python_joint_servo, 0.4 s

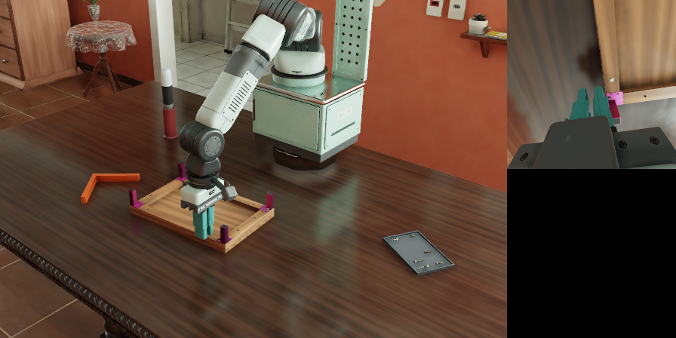R joints -32 66 -26 79 36 42 77, 554 126 58, 2 -1 -100, -100 -10 -2, 11. Camera 1365 983 815, -67 -58 -46, -65 76 0
arm.servo_j([-0.550, 1.154, -0.452, 1.382, 0.620, 0.729, 1.348])
arm.gripper.move(0.011)

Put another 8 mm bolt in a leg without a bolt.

arm.servo_j([-0.619, 1.088, -0.486, 1.422, 0.576, 0.781, 1.378])
